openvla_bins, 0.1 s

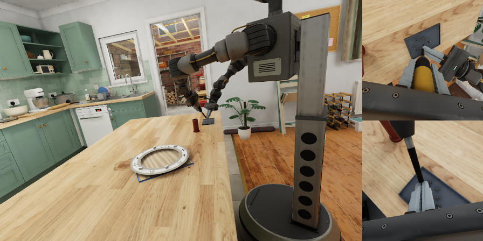R 211 -25 1400, -35 93 -14, -64 -13 76, 2. L 132 -96 1324, 56 61 56, 42 -79 45, 30. Base. Camera 440, -15 -95 -28

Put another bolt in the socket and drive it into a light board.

128 128 128 128 128 128 0 128 129 128 128 128 128 3 128 128 128
